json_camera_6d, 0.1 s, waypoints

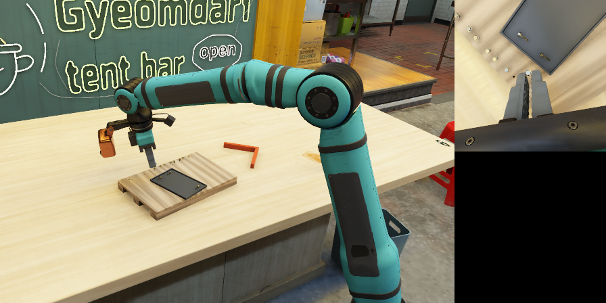R -230 33 1274, 13 84 53, 27 49 -83, 6. Base. Camera 725, 7 -88 -47
{"arm": {"position": [-0.230, 0.033, 1.274], "rotation": [0.955, -0.250, 0.161, 0.268, 0.489, -0.830], "gripper": 0.006}, "base": [0.000, 0.000, 0.000]}

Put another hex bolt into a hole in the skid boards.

{"arm": {"position": [-0.253, 0.038, 1.291], "rotation": [0.738, -0.584, 0.338, 0.627, 0.410, -0.662], "gripper": 0.000}, "base": [0.000, -0.001, 0.000]}
